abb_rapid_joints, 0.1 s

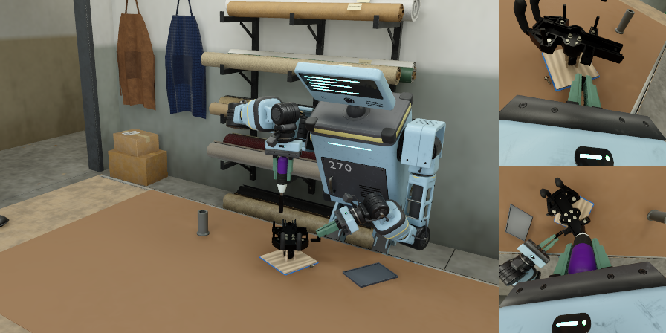R joints 137 23 -85 89 -76 100 -127, 520 -89 288, 2 1 -100, 26 -97 0, 34. L joints 32 3 -17 131 36 -77 153, 451 28 87, 51 -72 -47, -82 -57 0, 7. Torso joints 363. Base. Camera 1863 639 822, -80 -51 -31, -54 84 2
T_ROB_R: MoveAbsJ [136.8,23.5,-85.2,89.0,-75.7,100.4,-127.5], vmax, fine, tool0;
T_ROB_R: g_MoveTo 34.0;
T_ROB_L: MoveAbsJ [31.5,2.8,-16.5,131.2,35.9,-76.9,153.4], vmax, fine, tool0;
T_ROB_L: g_MoveTo 6.5;
Set_torso [363.2];
Set_base [0.0,0.0,0.0];

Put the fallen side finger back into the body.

T_ROB_R: MoveAbsJ [136.9,23.5,-85.1,89.0,-75.6,100.5,-127.4], vmax, fine, tool0;
T_ROB_R: g_MoveTo 0.2;
T_ROB_L: MoveAbsJ [37.2,2.7,-15.7,132.5,39.2,-83.7,155.9], vmax, fine, tool0;
T_ROB_L: g_MoveTo 0.0;
Set_base [0.0,-0.1,0.0];
